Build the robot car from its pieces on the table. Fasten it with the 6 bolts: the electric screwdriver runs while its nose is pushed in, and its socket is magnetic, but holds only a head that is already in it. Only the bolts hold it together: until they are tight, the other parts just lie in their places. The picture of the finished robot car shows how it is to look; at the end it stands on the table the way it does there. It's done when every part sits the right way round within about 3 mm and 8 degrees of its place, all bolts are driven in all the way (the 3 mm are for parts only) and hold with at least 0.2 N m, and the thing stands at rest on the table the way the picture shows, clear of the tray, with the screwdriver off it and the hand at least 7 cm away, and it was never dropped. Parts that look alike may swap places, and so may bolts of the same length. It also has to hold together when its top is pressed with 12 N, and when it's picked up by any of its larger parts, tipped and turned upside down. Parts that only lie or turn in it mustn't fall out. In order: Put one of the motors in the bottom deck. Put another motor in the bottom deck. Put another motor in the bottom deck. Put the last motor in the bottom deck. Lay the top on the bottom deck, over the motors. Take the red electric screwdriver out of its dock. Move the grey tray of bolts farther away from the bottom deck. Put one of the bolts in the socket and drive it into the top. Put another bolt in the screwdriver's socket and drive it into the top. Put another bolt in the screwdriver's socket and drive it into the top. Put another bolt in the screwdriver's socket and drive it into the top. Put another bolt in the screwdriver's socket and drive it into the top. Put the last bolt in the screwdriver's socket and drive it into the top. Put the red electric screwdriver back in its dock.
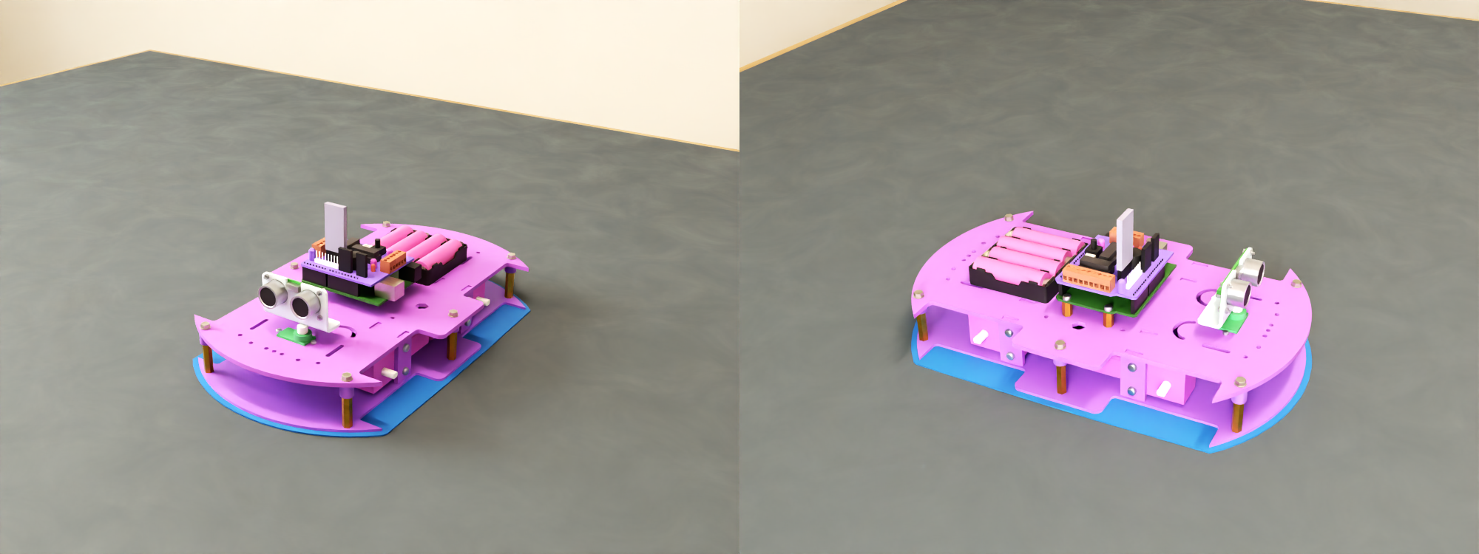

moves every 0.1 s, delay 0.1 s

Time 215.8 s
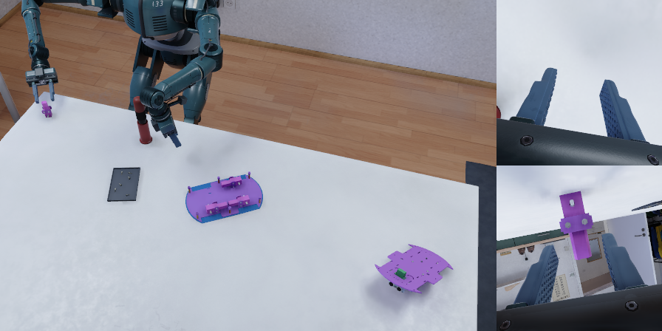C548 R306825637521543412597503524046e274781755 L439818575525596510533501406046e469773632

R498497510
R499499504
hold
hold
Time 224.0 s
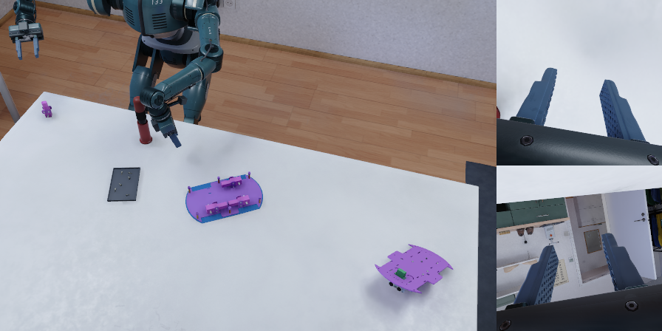C548 R304778642521542412597504524046e294721756 L439818576525596509533501406046e469774632

hold
hold
R500501500
hold
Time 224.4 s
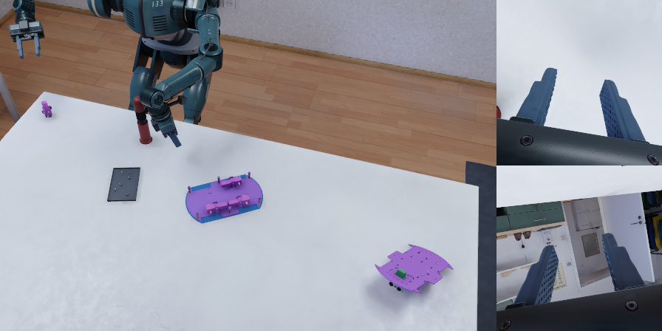C548 R305778642521543412597503525046e297720756 L439818575525596510533501406046e469773632

hold
B500501500
B500503500
B501506500
B501509500
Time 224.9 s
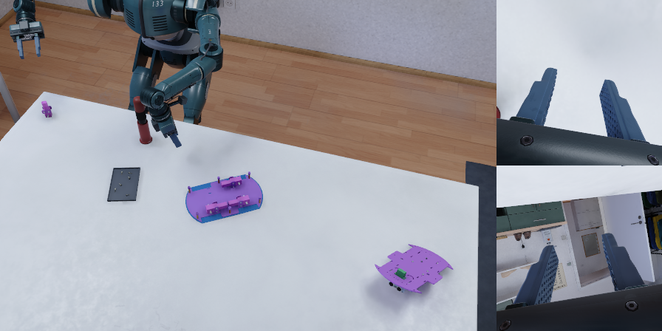C548 R305778642521543412597503525046e298720756 L439818575525596510533501406046e470773632

B501511500
B502514500
B502516500
B502519500
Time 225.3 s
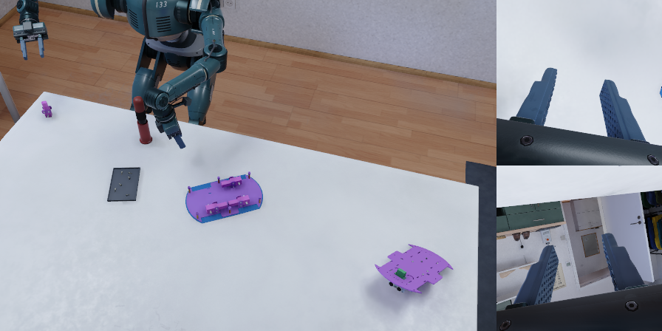C548 R309778640521543412597503525046e302720754 L443818574525596509533501406046e474773630

B502521500
B503523500
B503525500
B503527500
